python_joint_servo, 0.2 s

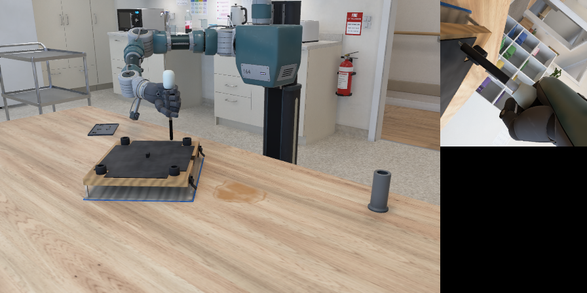R joints 93 39 -111 90 7 47 -20, 556 68 177, 49 86 -11, -87 48 -14, 0, tips 35 64 103, 20 38 67, 6 36 67, -10 33 63, -22 31 60. Torso joints 589. Base. Camera 1320 997 472, -68 -66 -32, -69 72 -1
arm.servo_j([1.622, 0.677, -1.942, 1.565, 0.118, 0.817, -0.349])
arm.gripper.move(0.000)
arm.move_thumb(0.035, 0.064, 0.103)
arm.move_index(0.020, 0.038, 0.067)
arm.move_middle(0.006, 0.036, 0.067)
arm.move_ring(-0.010, 0.033, 0.063)
arm.move_little(-0.022, 0.031, 0.060)
torso.move(0.589)
base.move(0.000, 0.000, 0.000)

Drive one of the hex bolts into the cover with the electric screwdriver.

arm.servo_j([1.623, 0.676, -1.945, 1.561, 0.116, 0.820, -0.345])
arm.move_thumb(0.034, 0.065, 0.102)
arm.move_index(0.020, 0.047, 0.057)
arm.move_middle(0.005, 0.044, 0.061)
arm.move_ring(-0.011, 0.042, 0.055)
arm.move_little(-0.022, 0.041, 0.048)
